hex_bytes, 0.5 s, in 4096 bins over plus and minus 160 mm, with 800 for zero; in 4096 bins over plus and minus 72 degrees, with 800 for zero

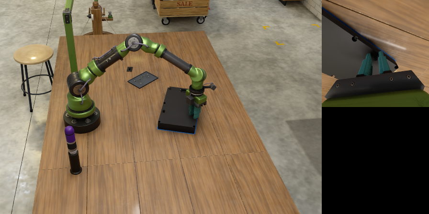R 189 1090 1371, 0 100 1, 61 0 -79, 22. Camera 1902, 2 61 79, 100 -3 0

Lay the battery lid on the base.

82B6916588027FF7C8AEF
